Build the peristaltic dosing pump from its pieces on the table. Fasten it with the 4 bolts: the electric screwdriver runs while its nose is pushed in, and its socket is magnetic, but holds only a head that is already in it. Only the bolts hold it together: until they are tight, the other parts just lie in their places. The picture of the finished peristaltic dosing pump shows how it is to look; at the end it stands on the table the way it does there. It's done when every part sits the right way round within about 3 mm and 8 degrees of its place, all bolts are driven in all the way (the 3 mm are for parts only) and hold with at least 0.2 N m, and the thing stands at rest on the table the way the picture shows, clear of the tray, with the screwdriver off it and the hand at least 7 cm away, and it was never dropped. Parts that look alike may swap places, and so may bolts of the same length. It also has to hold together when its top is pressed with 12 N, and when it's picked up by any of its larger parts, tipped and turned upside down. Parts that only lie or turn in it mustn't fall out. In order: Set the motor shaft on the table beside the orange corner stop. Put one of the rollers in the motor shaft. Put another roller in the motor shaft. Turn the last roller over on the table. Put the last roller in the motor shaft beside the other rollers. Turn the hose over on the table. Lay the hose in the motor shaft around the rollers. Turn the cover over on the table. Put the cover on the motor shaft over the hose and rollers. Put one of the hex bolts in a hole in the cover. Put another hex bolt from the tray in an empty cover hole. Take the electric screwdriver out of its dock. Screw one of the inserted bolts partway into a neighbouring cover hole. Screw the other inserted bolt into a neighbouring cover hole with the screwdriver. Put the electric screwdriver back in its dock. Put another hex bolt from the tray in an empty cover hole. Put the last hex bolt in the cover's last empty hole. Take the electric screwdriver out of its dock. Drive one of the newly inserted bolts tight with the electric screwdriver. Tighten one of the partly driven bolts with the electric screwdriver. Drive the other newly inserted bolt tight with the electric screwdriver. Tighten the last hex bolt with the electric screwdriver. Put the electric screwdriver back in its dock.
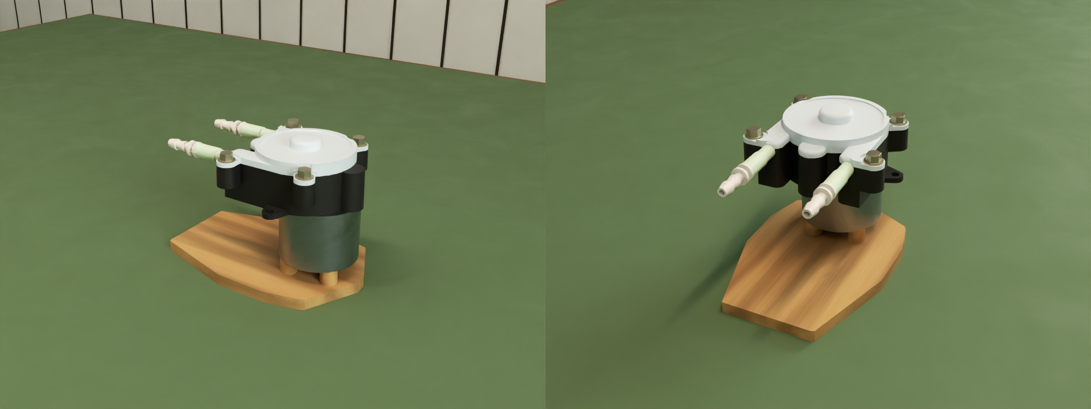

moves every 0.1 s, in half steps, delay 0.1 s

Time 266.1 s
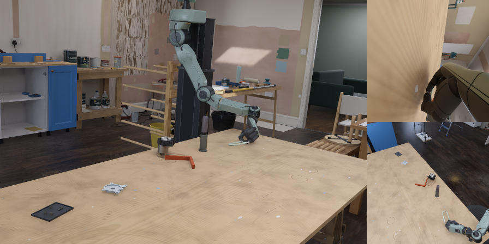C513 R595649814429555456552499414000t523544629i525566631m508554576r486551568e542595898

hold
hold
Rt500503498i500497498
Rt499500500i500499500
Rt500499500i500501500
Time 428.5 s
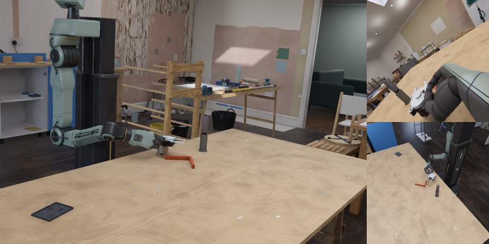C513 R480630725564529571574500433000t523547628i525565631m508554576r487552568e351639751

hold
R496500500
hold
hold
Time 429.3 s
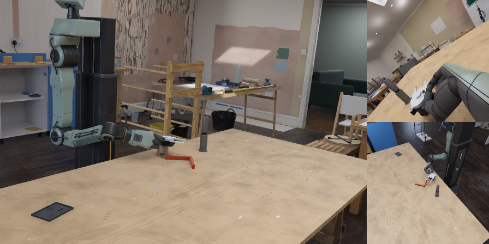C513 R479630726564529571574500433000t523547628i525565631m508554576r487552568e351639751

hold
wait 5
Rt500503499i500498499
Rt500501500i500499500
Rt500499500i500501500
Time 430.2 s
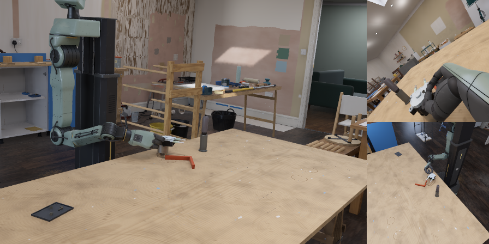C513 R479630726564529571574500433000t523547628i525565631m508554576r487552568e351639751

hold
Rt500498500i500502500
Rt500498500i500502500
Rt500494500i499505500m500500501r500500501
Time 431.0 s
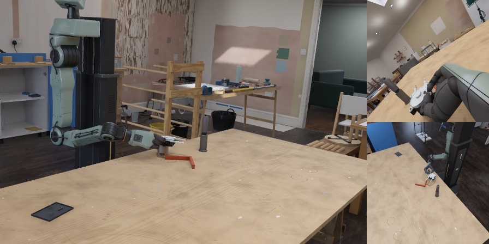C513 R479630726564529571574500433005t523539628i524573631m508553580r487550572e351639751

Ri500501500m500500506r500500504
Rm500499505r500500503
hold
hold
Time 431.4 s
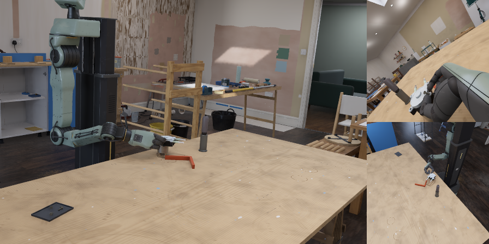C513 R479630726564529571574500433006t523538629i524574631m508553589r487548579e351639751

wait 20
R501496503496502505500
R502486505493510514500
R504480506490514522500i500499500
R507480509487514523500t500503499i500497499m500500499r500500499
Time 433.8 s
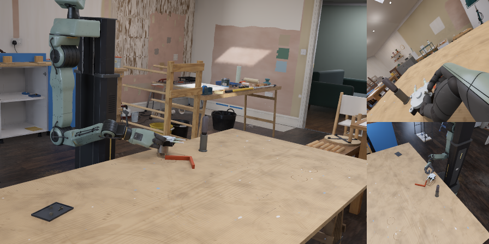C513 R480629726565534568572502430006t523538629i524574631m508552589r487548580e351639751

R509484510489512519500t500507497i501493497m500500497r500500497
R509490510494508511500t501512495i502489495m500500496r500500496
R509496510t501511495i502490495m500500496
R507504509t501512495i502490495m500500496r500500497
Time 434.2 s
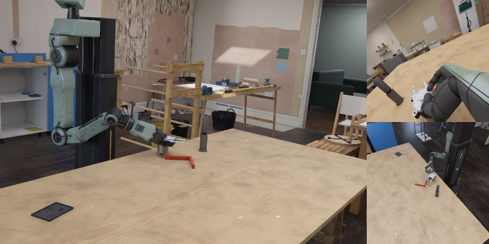C513 R481626728566547559564506424000t523545626i525568628m508552586r487548577e354640749

R506506507t501509497i501492497m500500496r500500497
Rm500500496r500500497
Rt499495503i499505504m500500503r500500502
Rr500500507
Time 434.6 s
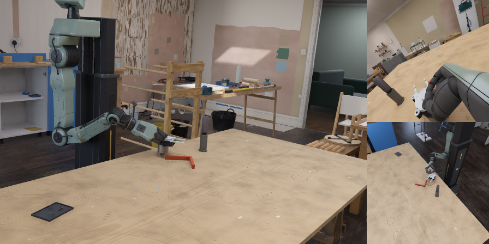C513 R483627729565547559564506424000t523549626i526563627m508552581r487548573e354640749

hold
Rm500500503
R500502500m499500504
hold
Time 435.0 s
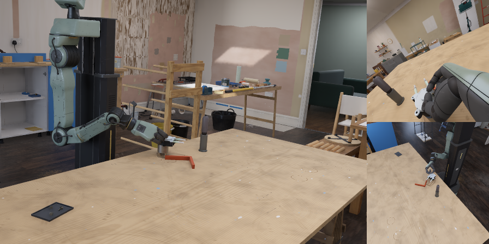C513 R483627729565547559564506424000t522545628i525568630m508552586r487548580e354640749

R498502499
R498502499
R500502500
hold
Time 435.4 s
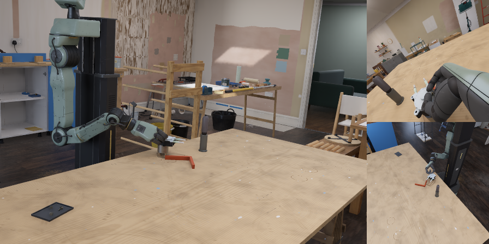C513 R482627729565547559564506424000t522544628i525569630m507552589r487548580e354640749

R499502502
R499502502
R500502500
hold
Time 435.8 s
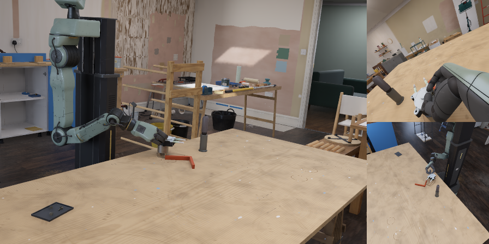C513 R482628729566547559564506424000t522544628i525569630m507552589r487548580e353640749

R500502500
hold
R502502501
R502502501
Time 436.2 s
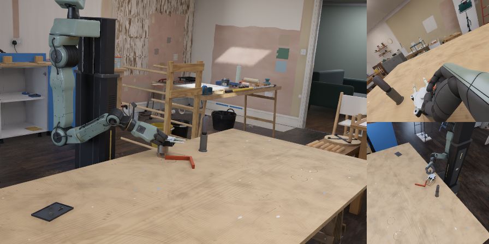C513 R483628729566547559564506424000t522544628i525569630m507552589r487548580e353640749

R500502500
hold
R500502500
R500502500
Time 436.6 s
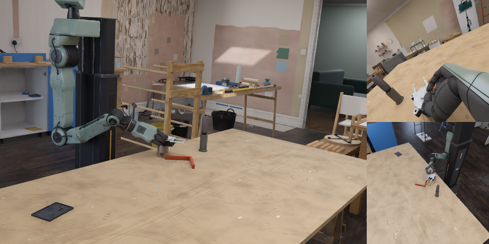C513 R483629729566547559564506424000t522544628i525569630m507552589r487548580e353640749

hold
R500500500
Rt500500501
hold
hold
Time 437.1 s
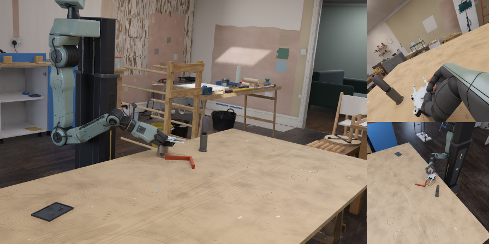C513 R483629729565547559564506424000t523544629i525569630m507552589r487548580e353640749

hold
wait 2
R497500497
R496498494
R496498494
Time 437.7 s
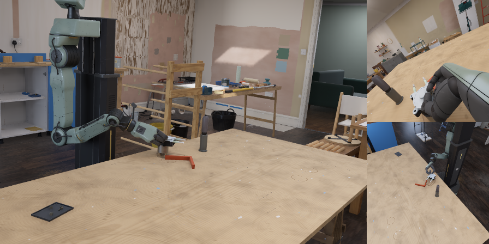C513 R482629729565547559564506424000t523544629i525569630m507552589r487548580e353640749

hold
R497500497
hold
R496500499
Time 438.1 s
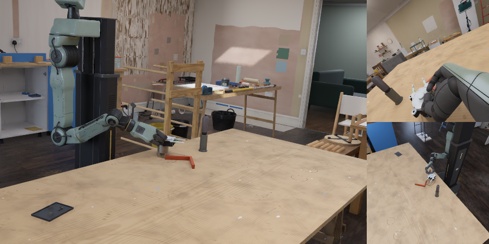C513 R482628728565547559564506424000t523544629i525569630m507552589r487548580e353640749

R496500499
R495500496
hold
R497500497
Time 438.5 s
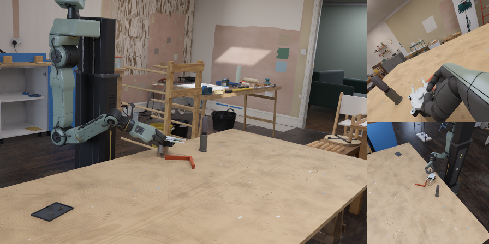C513 R481629727565547559564506424000t523544629i525569630m507552589r487548580e353639749

R497500497
R497502497
hold
R499504497
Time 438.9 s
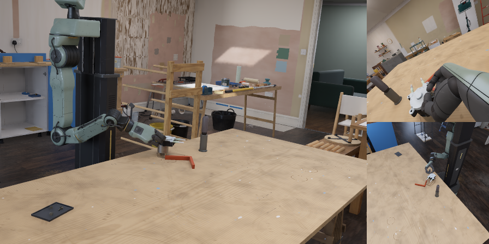C513 R480629727566547559564506424000t523544629i525569630m507552589r487548580e352639750

R497504497
Rt499501499
R498504499t498501499
R499504497
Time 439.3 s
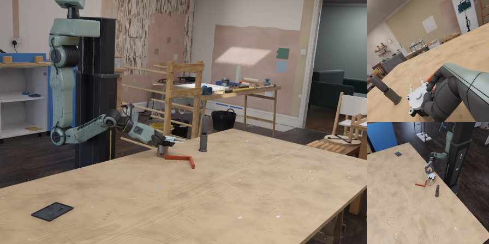C513 R480629726566547559564506424000t524544629i525569630m507552589r487548580e352639750

R499504497
hold
Rt499500500i499499500
hold
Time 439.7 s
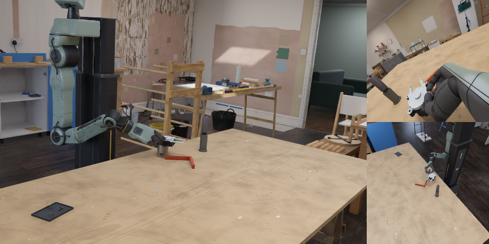C513 R480629726565547559564506424000t522545628i525569631m507552589r487548580e352639750

hold
Rt500498500i500501500
R500498500t500496500i499503500
R498494499t500496500
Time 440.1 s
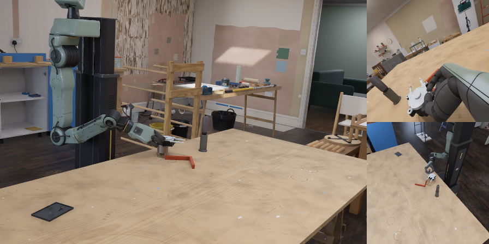C513 R480629726565547559564506424000t521543629i524569631m507552589r487548580e352639750

R491490490
R482490479t501500500
R476494474t501501500
R474498471i500499500
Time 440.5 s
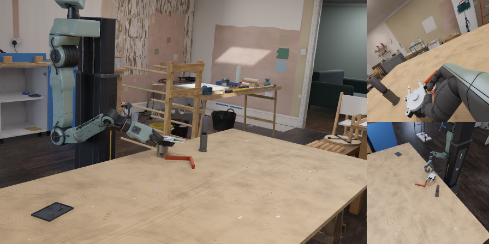C513 R477628723566547559564506424002t522541629i524572631m507552589r487548580e352639750

R477500475t500501500
R482500480
R490500488
hold
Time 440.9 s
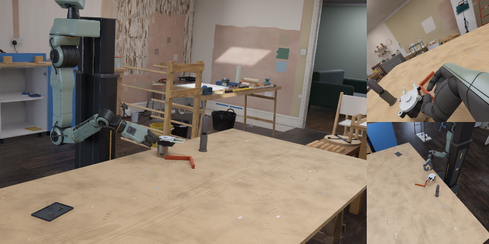C513 R472628718566547559564506424001t522542629i524571631m507552589r487548580e351639751

R500500500
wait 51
R500494500
R500482500
R500478500
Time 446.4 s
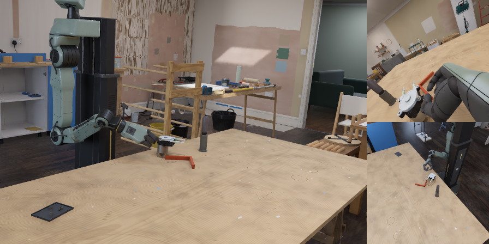C513 R472627717565547559564506424001t522542628i524571631m507552589r487548580e351639751

hold
R499496502
hold
R500500500
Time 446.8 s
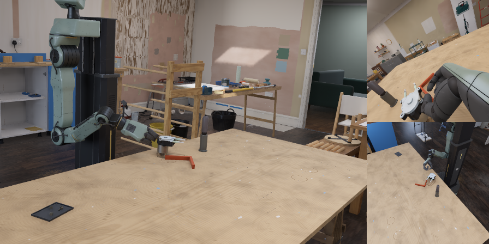C513 R472624717565547559564506424001t522542628i524571631m507552589r487548580e352639750

B503500500
B514500500
B528500500
B537500500
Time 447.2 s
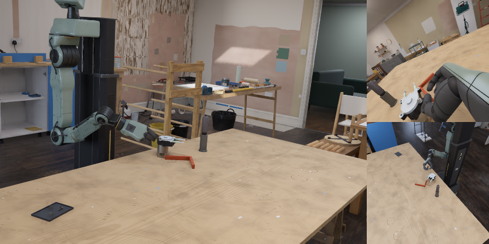C513 R471624716565548559564506424001t522542628i524571631m507552589r487548580e351639748

B538500500
B531500500
B518500500
hold
